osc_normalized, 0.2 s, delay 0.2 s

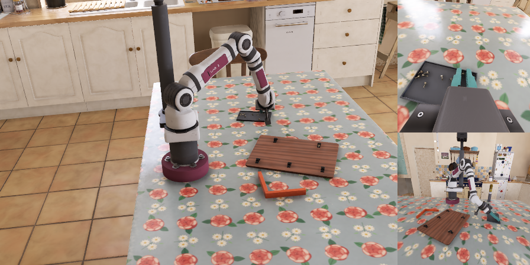R 364 416 19, 11 79 -61, 99 -13 0, 11. Camera 45 -1306 819, 1 89 -46, 100 -4 -7

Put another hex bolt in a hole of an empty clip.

[0.000, 0.000, -0.006, 0.000, 0.000, 0.000, 0.72]
